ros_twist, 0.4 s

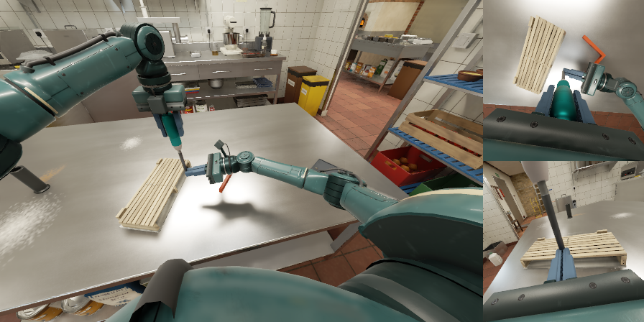R 552 3 104, 27 95 -17, 96 -27 0, 2. L 554 12 274, 2 0 -100, -27 -96 0, 35. Base. Head -21 42. Camera 108 -30 522, 69 -26 -67, -35 -93 0

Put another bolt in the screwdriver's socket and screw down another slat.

right_twist: {linear: {x: 0.001, y: 0.000, z: -0.004}, angular: {x: 0.00, y: 0.00, z: 0.00}}
right_gripper: {position: 0.000}
left_twist: {linear: {x: 0.000, y: 0.000, z: 0.000}, angular: {x: 0.00, y: 0.00, z: 0.00}}
left_gripper: {position: 0.000}
cmd_vel: {linear: {x: 0.000, y: 0.000}, angular: {z: 0.000}}
head: {pan: 0.00, tilt: 0.00}
